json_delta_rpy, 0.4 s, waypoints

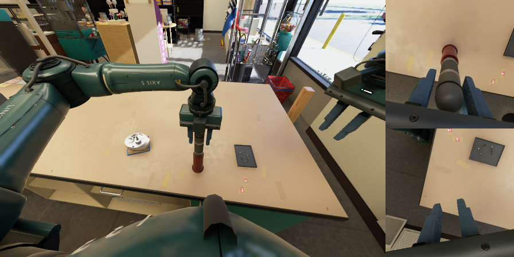R 388 -290 278, 0 0 -100, 86 51 0, 24. L 406 30 173, 0 0 -100, 0 -100 0, 44. Base. Camera 111 11 506, 72 10 -69, 14 -99 0

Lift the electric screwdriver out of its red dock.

{"right": {"position": {"x": 0.0, "y": 0.1, "z": 0.0}}, "left": {"position": {"x": 0.6, "y": 0.2, "z": -15.1}, "rotation": {"roll": -0.1, "pitch": -0.2, "yaw": 0.0}}, "base": {"forward": 0.0, "left": 0.2, "turn_left": 0.0}}
